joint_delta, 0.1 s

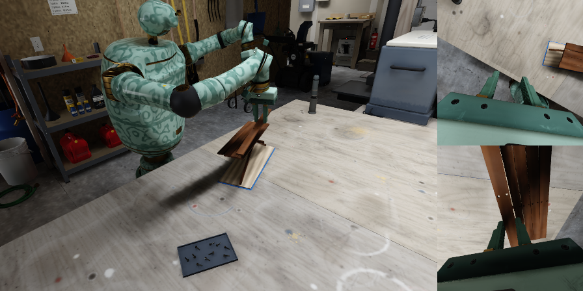R joints 97 24 -76 85 127 -117 18, 557 -85 213, 2 12 -99, -99 15 0, 23. L joints 118 69 -88 122 132 -112 80, 456 303 280, 23 -5 -97, -17 -98 1, 46. Torso joints 257. Base. Camera 705 -972 601, -30 82 -48, 95 31 -6

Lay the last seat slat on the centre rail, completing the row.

R500501500501500500500490 L500500500501500500501500 B511520499
